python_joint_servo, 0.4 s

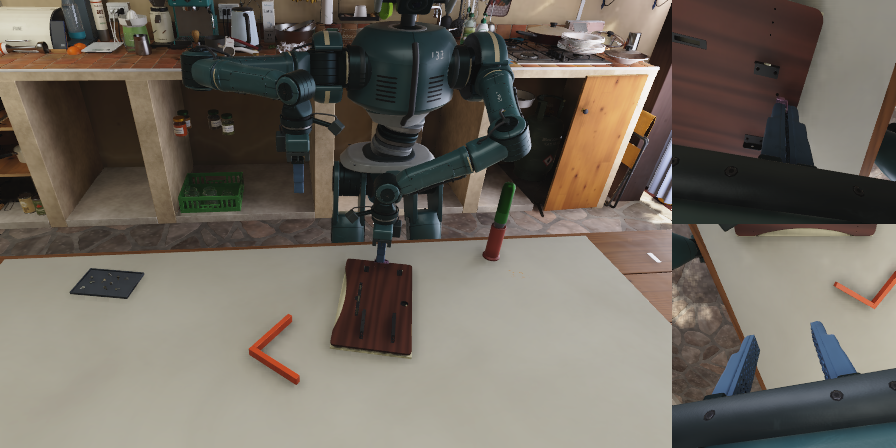R joints 104 72 -97 122 -83 93 -39, 371 -299 1062, 0 0 -100, 100 -1 0, 54. L joints 76 -5 -116 87 -104 65 -6, 328 -85 802, 0 0 -100, -97 24 0, 1. Torso joints 450. Base. Camera 1274 -316 1543, -83 10 -55, 10 99 2
right.servo_j([1.820, 1.250, -1.695, 2.127, -1.446, 1.627, -0.680])
right.gripper.move(0.054)
left.servo_j([1.330, -0.089, -2.032, 1.513, -1.810, 1.135, -0.101])
left.gripper.move(0.001)
torso.move(0.450)
base.move(0.000, 0.000, 0.000)

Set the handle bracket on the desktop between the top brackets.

left.servo_j([1.311, -0.102, -2.040, 1.479, -1.815, 1.125, -0.114])
left.gripper.move(0.003)
